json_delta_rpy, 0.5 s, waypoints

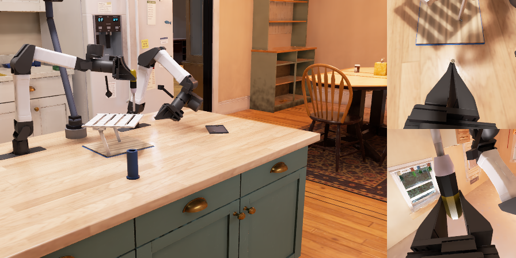R 254 162 288, 74 67 -9, -67 74 -1, 27. L 296 258 98, -7 -75 -66, -96 23 -16, 1. Camera 1772 -1031 548, -67 70 -25, 72 69 0

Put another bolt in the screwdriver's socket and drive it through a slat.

{"right": {"position": {"x": 0.0, "y": -0.1, "z": -0.2}, "grip": 0.23}, "left": {"position": {"x": -34.7, "y": -75.7, "z": 15.5}, "rotation": {"roll": -13.9, "pitch": 10.9, "yaw": 8.1}, "grip": 0.00}}
